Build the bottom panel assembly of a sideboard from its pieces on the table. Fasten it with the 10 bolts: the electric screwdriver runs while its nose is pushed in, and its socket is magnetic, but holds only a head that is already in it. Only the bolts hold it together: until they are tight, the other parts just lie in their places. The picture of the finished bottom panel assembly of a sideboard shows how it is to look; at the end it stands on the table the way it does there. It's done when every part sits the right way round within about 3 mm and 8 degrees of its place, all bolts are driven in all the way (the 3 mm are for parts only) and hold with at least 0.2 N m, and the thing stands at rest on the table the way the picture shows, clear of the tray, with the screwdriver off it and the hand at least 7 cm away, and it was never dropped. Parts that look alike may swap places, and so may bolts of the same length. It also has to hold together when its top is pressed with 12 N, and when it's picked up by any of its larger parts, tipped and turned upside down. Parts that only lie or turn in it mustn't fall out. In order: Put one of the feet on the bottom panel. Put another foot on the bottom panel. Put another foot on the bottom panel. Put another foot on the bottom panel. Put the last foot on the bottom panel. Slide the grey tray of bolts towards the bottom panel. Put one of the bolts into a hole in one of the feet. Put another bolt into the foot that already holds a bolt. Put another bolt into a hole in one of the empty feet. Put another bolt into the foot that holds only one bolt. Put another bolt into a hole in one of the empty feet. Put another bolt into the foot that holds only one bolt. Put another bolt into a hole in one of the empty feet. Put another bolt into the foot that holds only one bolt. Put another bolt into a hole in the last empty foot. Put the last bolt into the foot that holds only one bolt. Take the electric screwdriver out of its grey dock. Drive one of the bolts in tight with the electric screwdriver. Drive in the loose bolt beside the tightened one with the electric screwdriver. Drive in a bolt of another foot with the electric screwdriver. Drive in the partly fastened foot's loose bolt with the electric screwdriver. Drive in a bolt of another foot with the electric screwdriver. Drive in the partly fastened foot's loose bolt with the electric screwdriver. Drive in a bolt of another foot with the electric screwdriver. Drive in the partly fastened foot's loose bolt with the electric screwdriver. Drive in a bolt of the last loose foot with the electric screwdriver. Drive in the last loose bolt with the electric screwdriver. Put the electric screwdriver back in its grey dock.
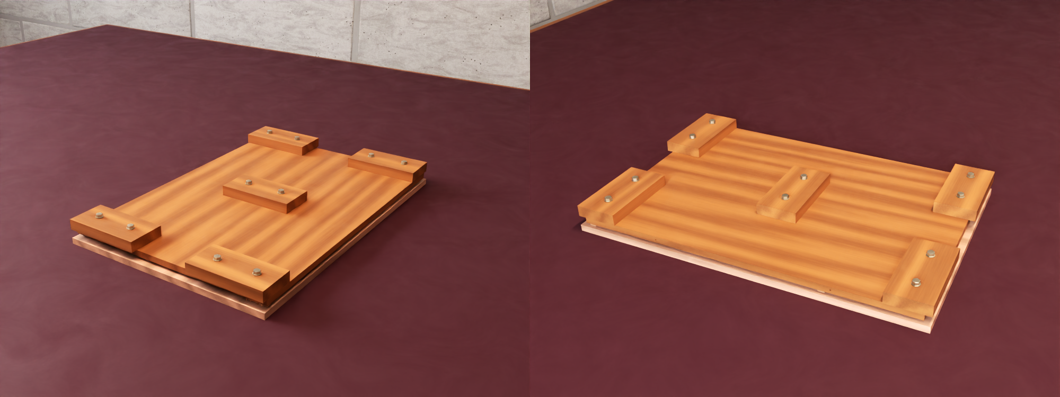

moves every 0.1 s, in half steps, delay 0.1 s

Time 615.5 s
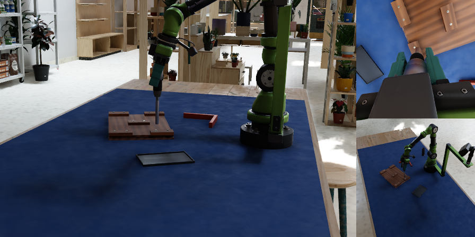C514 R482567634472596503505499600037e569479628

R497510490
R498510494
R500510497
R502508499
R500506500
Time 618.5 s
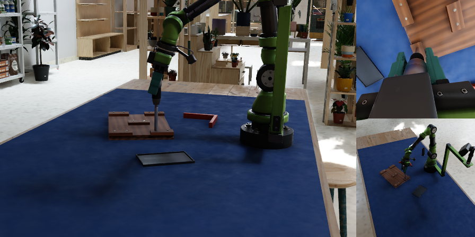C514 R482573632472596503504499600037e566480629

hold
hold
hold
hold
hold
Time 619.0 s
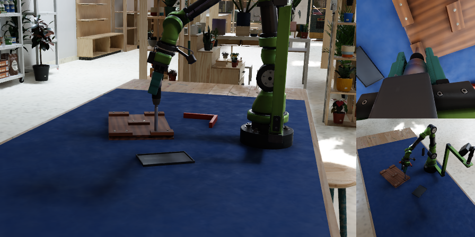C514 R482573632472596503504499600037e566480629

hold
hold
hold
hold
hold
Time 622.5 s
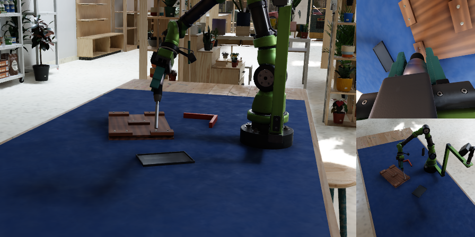C514 R483572648469585458505546589037e558482638

R555470525504516499500
R577466531509522499500
R585466533510524497500
R584468536509524496500
R587470539511526495500
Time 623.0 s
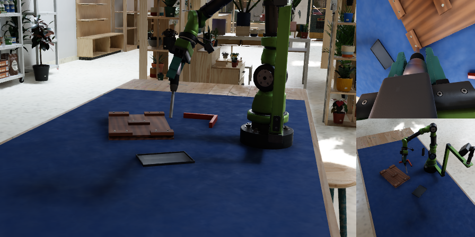C514 R498565655464588469519540590037e574479630

R589472542511526495500
R590474544511526495500
R592476542510526493500
R592474542510526493500
R592474542510526493500
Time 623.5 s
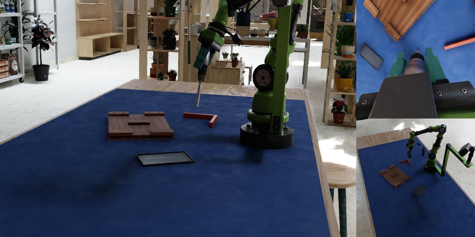C514 R523557667462591487542530586037e590482615

R595476540510528493500
R596478537509528491500
R597480536509526491500
R598482538509526491500
R598484541507528490500
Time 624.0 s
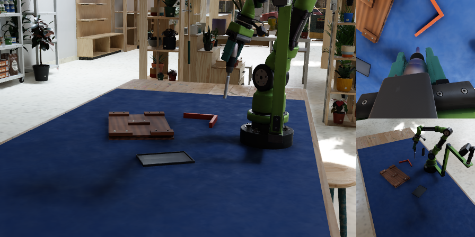C514 R551551679467594506566519572037e596487602

R596484542507528490500
R597486543507528490500
R599490545507528490500
R600494547506528488500
R600494544506528488500
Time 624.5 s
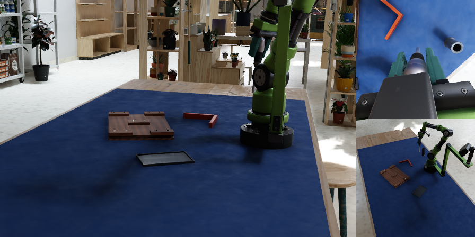C514 R575548690477595519583509555037e593486601

R598494538506526488500
R587496532505522489500e496492525
R561502523501516492500
R533506516501510494500
R515504507
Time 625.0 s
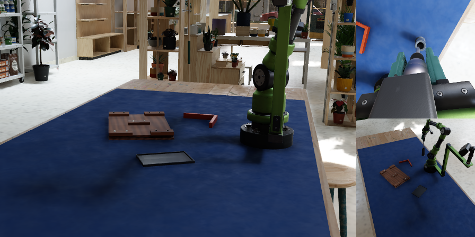C514 R599548700491596526594499535037e590483609

hold
R500498500
hold
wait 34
R496508501
R491522501500502503500
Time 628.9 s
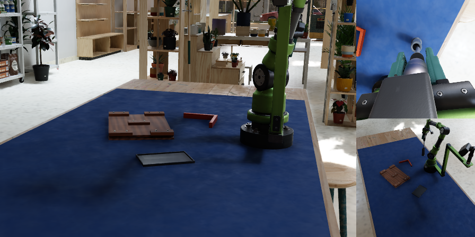C514 R600548700492596527594498534037e590483609

R492540503
R498554501500500500500
R500564500
R500570500
R500564500
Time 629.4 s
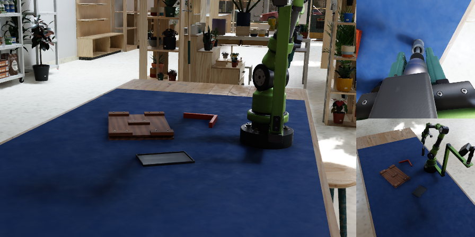C514 R598560701491596527594500534037e589482612

R500550497
R500538497
R500528500
R501520502
R500518500
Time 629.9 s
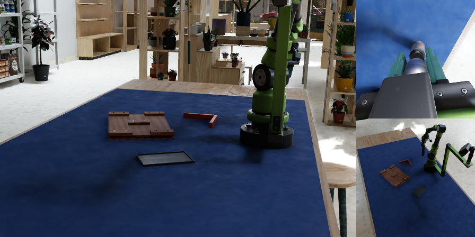C514 R598574701491596527594499534037e587481619

R499512498
hold
hold
hold
Re508502497
R500502503501500502523
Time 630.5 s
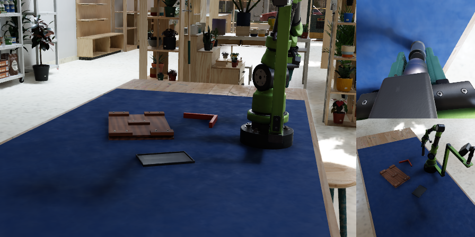C514 R599577700491596527594499534037e587480621

hold
hold
hold
hold
hold
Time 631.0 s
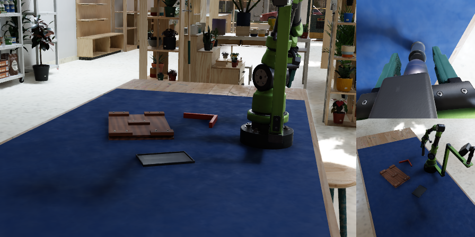C514 R598577701491596527594500534060e587480622

R500498497
R504494485
R511486470
R517478451
R522472435
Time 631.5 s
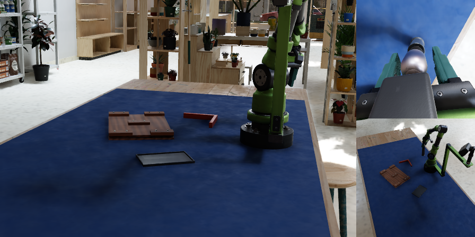C514 R601574694490596527594500534060e590483612

R520474439e514530414
R515480455e517528434
R508488477
R501496492
hold
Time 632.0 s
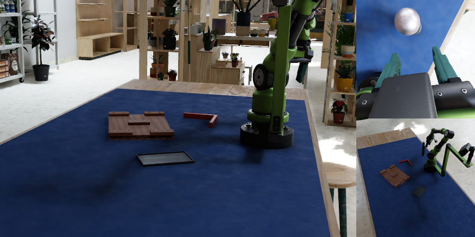C514 R604569684491596527594500534060e594488597

hold
hold
hold
hold
hold
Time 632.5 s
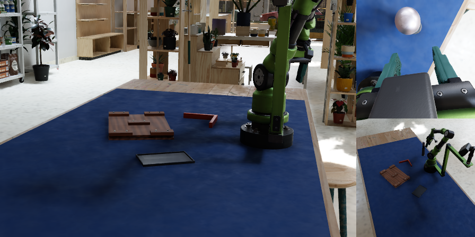C514 R604569684491596527594500534060e594488597

hold
hold
hold
hold
hold
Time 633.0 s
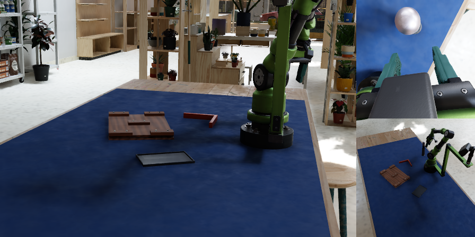C514 R604569684491596527594500534060e594488597

done
